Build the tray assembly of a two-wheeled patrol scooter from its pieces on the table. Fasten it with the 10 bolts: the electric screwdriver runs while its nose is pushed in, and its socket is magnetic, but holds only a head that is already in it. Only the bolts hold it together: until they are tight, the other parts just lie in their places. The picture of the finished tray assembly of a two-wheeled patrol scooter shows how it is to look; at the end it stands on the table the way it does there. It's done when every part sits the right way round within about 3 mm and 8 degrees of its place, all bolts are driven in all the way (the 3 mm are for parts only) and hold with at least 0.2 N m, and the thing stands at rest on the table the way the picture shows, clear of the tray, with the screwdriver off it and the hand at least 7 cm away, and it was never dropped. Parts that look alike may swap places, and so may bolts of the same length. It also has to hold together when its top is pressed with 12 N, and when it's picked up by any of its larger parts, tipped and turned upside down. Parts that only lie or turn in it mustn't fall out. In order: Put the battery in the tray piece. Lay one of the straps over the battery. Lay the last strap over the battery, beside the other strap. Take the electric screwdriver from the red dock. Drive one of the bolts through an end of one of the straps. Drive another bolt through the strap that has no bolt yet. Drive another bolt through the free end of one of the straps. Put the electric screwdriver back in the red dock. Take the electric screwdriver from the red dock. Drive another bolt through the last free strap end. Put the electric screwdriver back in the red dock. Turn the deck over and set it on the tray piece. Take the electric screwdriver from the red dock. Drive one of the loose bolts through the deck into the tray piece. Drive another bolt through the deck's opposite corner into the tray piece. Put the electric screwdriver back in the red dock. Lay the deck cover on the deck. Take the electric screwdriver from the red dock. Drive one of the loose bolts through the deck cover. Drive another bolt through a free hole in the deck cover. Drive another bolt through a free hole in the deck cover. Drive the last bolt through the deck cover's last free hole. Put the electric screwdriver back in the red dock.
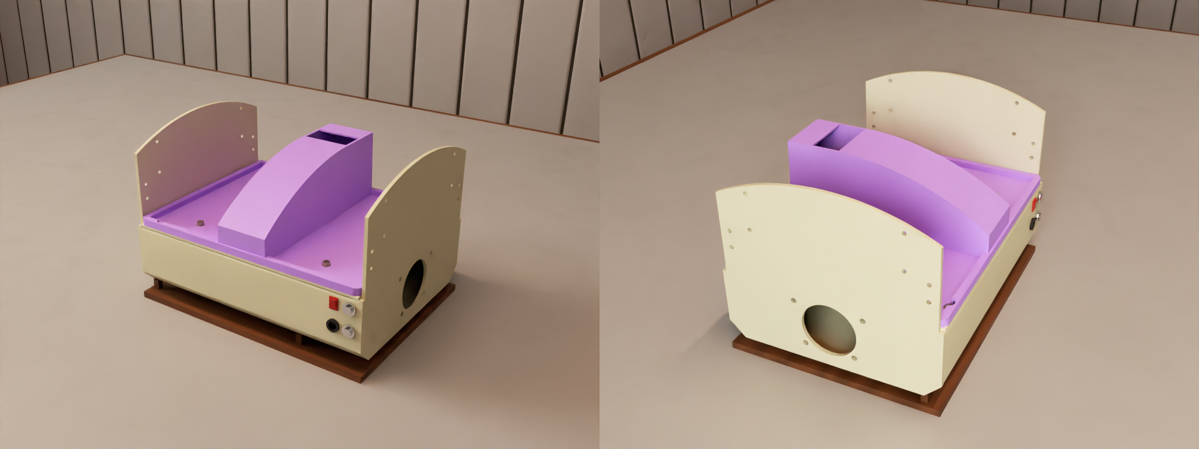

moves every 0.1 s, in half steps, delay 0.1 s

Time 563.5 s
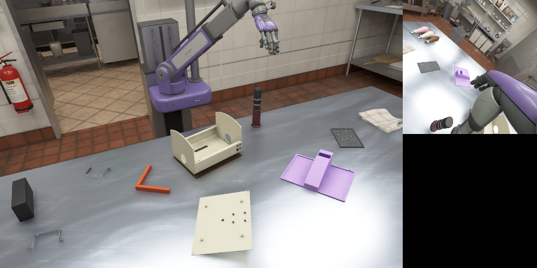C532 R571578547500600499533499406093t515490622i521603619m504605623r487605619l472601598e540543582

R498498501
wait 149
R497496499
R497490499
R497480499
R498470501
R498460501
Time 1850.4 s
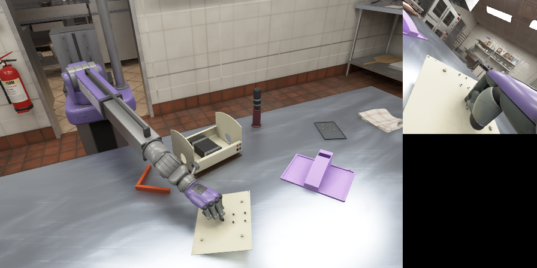C532 R507665399534590472569456443000t521545581i518550619m507535582r492531578l480532571e453629445

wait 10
R496498501
R494498500
R491500499500498500500
R489500499
R487498500500498500500
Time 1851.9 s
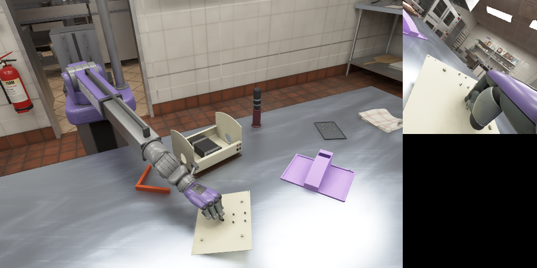C532 R506665398534590472569456443000t521545581i518550619m507535582r492531578l480532571e452629445

R487498500500498500500
R487500498500498500500i500498499
R485500499500496500500
R487500500i500498499
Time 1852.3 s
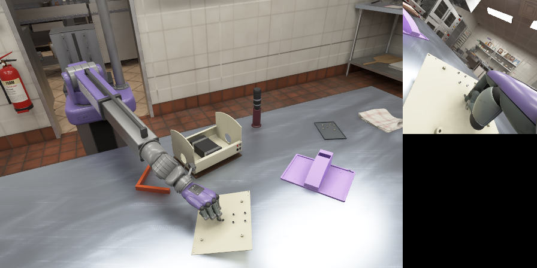C532 R504665398534590472570456444000t521545581i518550619m507535582r492531578l480532571e449629444

R488498502
R487498500501498502500i500498499
R485498499
R481498500500496500500i500498499
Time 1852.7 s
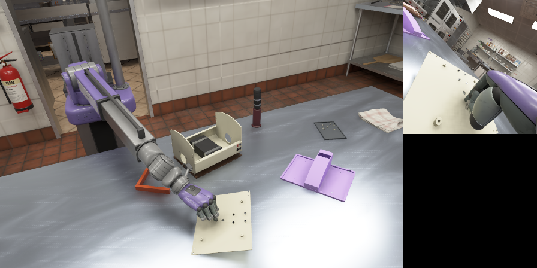C532 R502666398534590473572457445000t521545581i518548618m507535582r492531578l480532571e447629443

R477500501502494499500i500499500
R472500499502494499500
R470500498501494502500
R470500500501494502500i500501501
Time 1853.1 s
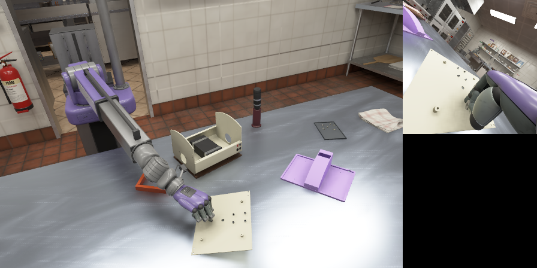C532 R497666398535590475573457447000t521545581i518547618m507535582r492531578l480532571e442629442

R470500500500494500500i500502501
R470502500500494500500
R472502499501494502500
R478500499
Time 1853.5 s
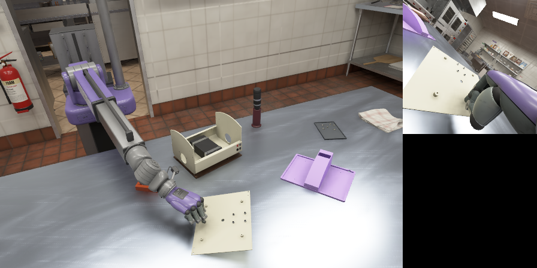C532 R492667398535591477576458451000t521545581i518549619m507535582r492531578l480532571e437630440

R485500499500496500500
hold
hold
hold
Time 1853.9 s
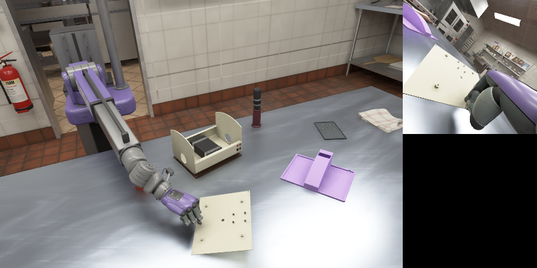C532 R489668398535591478577458452000t521545581i518549619m507535582r492531578l480532571e435630439

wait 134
R498494501
R498488501
R497478503
R496464508
R495450510
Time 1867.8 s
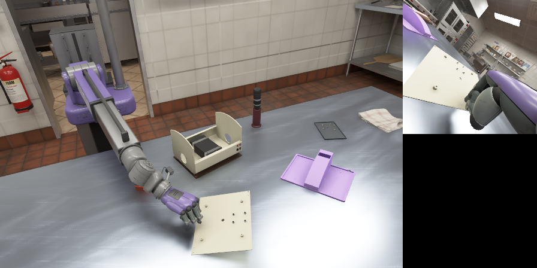C532 R489665398535591477577458452000t521545581i518549619m507535582r492531578l480532571e435627440

R492436515
R492426520
R491428522
R492434520
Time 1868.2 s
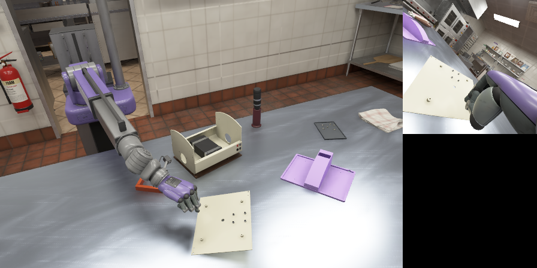C532 R488652401535591477577458452000t521545581i518549619m507535582r492531578l480532571e434615443

R492452513
R495468510
R496484506
hold
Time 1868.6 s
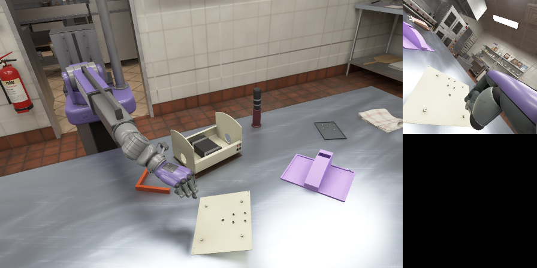C532 R487644404535591478577458452000t521545581i518549619m507535582r492531578l480532571e433609446

hold
R498496501
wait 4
Ri500501500m500501503
Rt500499505i499508502m499503507
Rt498490525i499525504m498512522
